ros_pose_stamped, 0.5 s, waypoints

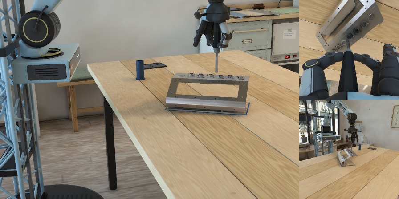R 743 61 232, 3 3 -100, -43 90 1, 22, tips 0 -26 158, 30 106 171, 0 19 160, -30 94 176. Camera 409 -1680 579, 3 95 -31, 100 -4 -3
pose: {position: {x: 0.7433, y: 0.0615, z: 0.2323}, orientation: {x: -0.221, y: 0.975, z: 0.012, w: 0.019}}
gripper: {position: 0.0215}
thumb: {thumb_x: 0.0000, thumb_y: -0.0258, thumb_z: 0.1580}
index: {index_x: 0.0303, index_y: 0.1065, index_z: 0.1712}
middle: {middle_x: 0.0000, middle_y: 0.0190, middle_z: 0.1600}
ring: {ring_x: -0.0303, ring_y: 0.0944, ring_z: 0.1762}

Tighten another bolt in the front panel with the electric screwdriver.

pose: {position: {x: 0.7222, y: 0.0673, z: 0.2316}, orientation: {x: -0.221, y: 0.975, z: 0.012, w: 0.019}}
gripper: {position: 0.0065}
thumb: {thumb_x: 0.0000, thumb_y: -0.0129, thumb_z: 0.1519}
index: {index_x: 0.0303, index_y: 0.1063, index_z: 0.1713}
middle: {middle_x: 0.0000, middle_y: -0.0012, middle_z: 0.1496}
ring: {ring_x: -0.0303, ring_y: 0.0953, ring_z: 0.1760}
